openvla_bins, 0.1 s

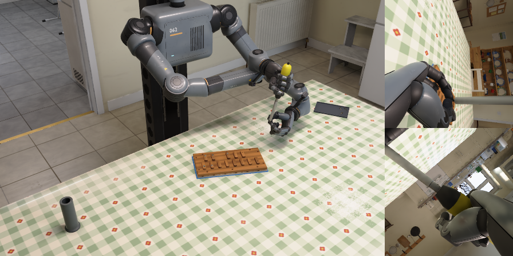R 314 -139 1418, -22 47 -86, 96 27 -10, 0, tips 38 58 105, 24 37 71, 6 36 70, -12 32 64. L 296 -18 1554, -94 -5 -35, -12 -89 45, 0, tips 18 -41 107, 24 -52 109, 6 -44 69, -13 -41 61. Base. Camera 950, -2 -84 -55

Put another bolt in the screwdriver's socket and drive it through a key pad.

128 128 128 128 128 128 0 128 128 128 128 128 128 128 128 128 128 128 128 128 128 128 128 128 128 1 128 129 128 128 127 128 128 128 128 128 128 128 128 128 128
